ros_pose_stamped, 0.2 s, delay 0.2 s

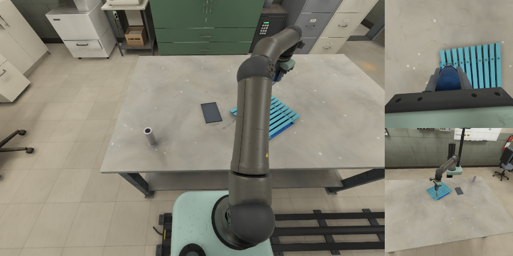R 681 -312 174, 13 -23 -97, -87 -49 0, 33. Base. Camera 4 149 673, 57 -1 -82, -2 -100 0
pose: {position: {x: 0.6811, y: -0.3122, z: 0.1736}, orientation: {x: 0.855, y: -0.502, z: 0.114, w: 0.065}}
gripper: {position: 0.0334}
base: {forward: 0.0000, left: 0.0000, turn_left: 0.000}

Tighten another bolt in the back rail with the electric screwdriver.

pose: {position: {x: 0.6812, y: -0.3122, z: 0.1682}, orientation: {x: 0.855, y: -0.502, z: 0.112, w: 0.066}}
gripper: {position: 0.0235}
